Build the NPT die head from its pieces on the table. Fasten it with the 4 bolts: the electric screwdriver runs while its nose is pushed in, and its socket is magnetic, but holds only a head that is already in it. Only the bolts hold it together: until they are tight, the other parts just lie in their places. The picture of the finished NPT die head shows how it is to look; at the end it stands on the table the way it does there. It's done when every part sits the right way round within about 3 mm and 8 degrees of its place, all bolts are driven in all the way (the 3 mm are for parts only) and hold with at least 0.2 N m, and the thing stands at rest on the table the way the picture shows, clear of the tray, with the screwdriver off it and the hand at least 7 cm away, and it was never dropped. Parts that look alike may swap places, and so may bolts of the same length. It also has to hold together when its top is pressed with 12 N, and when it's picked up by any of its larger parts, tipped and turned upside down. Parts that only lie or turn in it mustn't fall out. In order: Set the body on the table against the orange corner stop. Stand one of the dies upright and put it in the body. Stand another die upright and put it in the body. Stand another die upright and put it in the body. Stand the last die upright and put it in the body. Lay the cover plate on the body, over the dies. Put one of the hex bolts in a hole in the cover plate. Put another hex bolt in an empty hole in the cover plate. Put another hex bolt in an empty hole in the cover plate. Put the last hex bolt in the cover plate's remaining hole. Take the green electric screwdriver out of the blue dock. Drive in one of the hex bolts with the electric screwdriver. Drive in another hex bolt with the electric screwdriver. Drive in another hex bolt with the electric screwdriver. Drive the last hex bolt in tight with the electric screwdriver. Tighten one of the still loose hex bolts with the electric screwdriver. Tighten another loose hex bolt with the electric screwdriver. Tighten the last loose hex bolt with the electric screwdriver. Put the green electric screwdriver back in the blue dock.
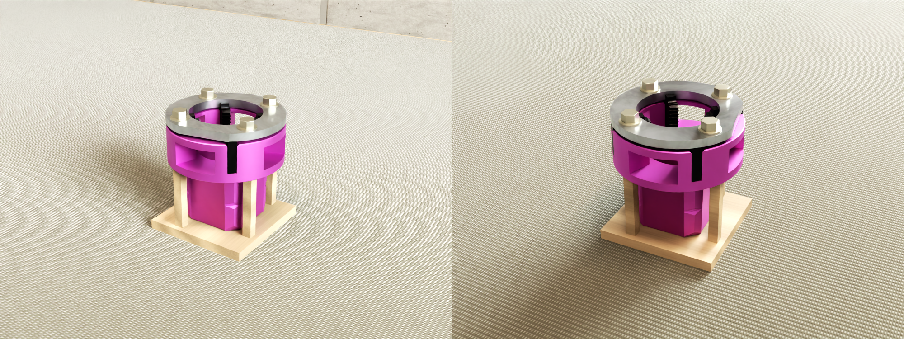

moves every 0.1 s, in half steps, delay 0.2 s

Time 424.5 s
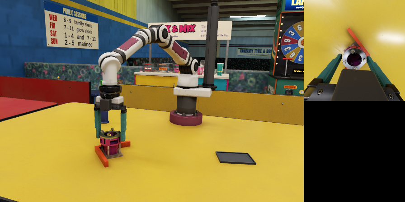C511 R467570432500600500404500527080

hold
hold
hold
hold
hold
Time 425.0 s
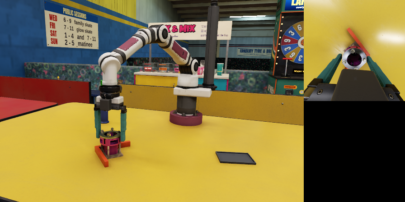C511 R467570432500600500404500527080

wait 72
R500496500
R500478500
R497458503
R488442513
R479436523498500499500
R469436537498502499500
R459436549498504499490
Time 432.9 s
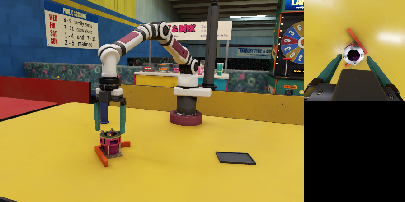C511 R466561433500600499404500527080

R454440562
R453446572498504499484
R452452580498504499500
R455458585498504499495
R458464590498504499500
